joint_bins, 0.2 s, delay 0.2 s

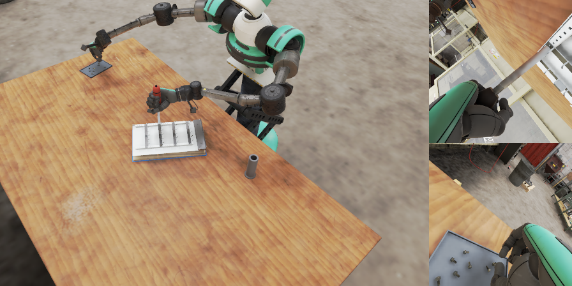R joints 84 54 -77 51 40 -82 91, 587 -615 39, -3 -9 -100, 2 -100 9, 1, tips 17 35 106, 18 59 108, 6 43 74, -10 40 66, -21 39 60. L joints 93 36 -98 103 -8 -39 2, 668 13 165, 98 16 -11, -14 98 15, 0, tips 35 -63 103, 20 -37 68, 5 -36 69, -10 -32 64, -22 -30 62. Torso joints 179. Base. Camera 1182 938 1115, -48 -48 -74, -75 66 6

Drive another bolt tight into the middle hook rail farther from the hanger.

128 128 128 128 128 128 128 4 128 128 128 128 128 128 128 128 128 128 128 128 128 128 128 128 128 128 129 128 127 128 0 128 128 128 128 128 128 128 128 128 128 128 128 128 128 128 128 128 128 128
